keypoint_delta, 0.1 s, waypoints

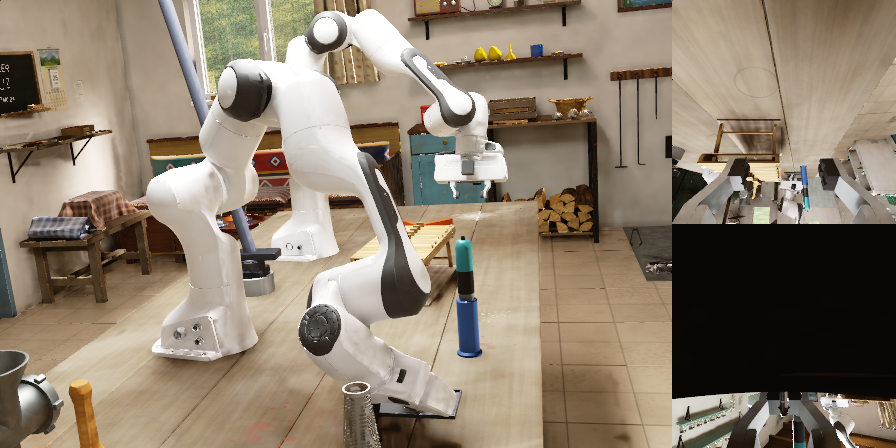R 69 560 1152, 45 70 55, -78 0 63, 6. L 335 415 2103, -15 91 -39, 94 0 -35, 60. Camera 579, -2 22 98, 100 9 0

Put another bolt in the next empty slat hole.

R504469513492502504500505494 L500500500
